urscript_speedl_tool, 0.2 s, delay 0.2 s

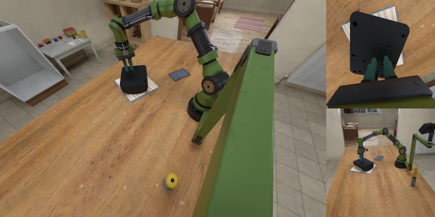R -213 404 607, 0 100 0, -85 0 -52, 21. Camera 537, 0 81 59, 100 0 0

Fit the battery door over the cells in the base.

speedl(in_tool([0.024, 0.011, -0.004, 0.00, -0.01, -0.09]), a=5)
rq_move(199)
